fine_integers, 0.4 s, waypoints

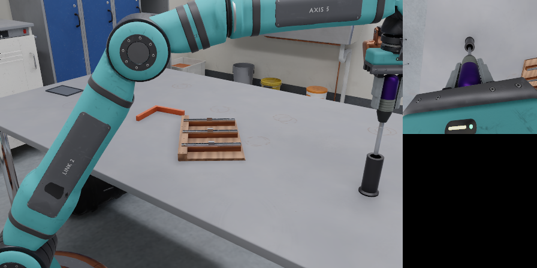R 834 -395 236, 1 1 -100, -84 54 0, 35. Base. Camera 40 -858 526, 49 77 -41, 84 -54 -1
83440,-39462,23587,-15042,27471,71,3527,0,0,0

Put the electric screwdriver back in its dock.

83440,-39462,17587,-15059,27502,178,0,-15,-6,-3
